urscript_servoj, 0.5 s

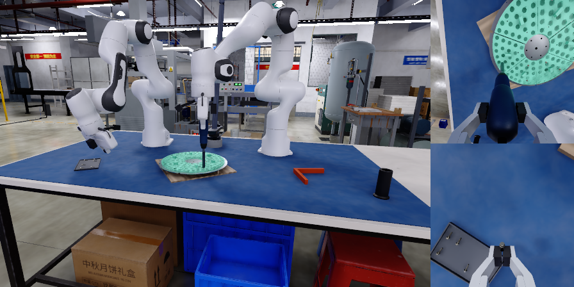R joints -3 18 -3 137 10 48 9, 474 -390 73, -36 15 -92, 40 92 0, 2. L joints 1 5 34 133 -4 44 -38, 483 67 214, 0 1 -100, -97 -25 0, 36. Camera 1406 326 380, -95 -21 -24, -22 97 1
servoj([-0.0508, 0.3073, -0.0509, 2.3958, 0.1806, 0.8321, 0.1587]) # right
rq_move(250) # right
servoj([0.0093, 0.0795, 0.5982, 2.3175, -0.0729, 0.7624, -0.6563]) # left
rq_move(140) # left

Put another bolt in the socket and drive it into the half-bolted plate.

servoj([-0.0826, 0.4381, 0.0026, 2.1831, 0.3870, 1.1940, 0.2849]) # right
rq_move(254) # right
servoj([0.0101, 0.0808, 0.5977, 2.3194, -0.0777, 0.7581, -0.6511]) # left
rq_move(170) # left
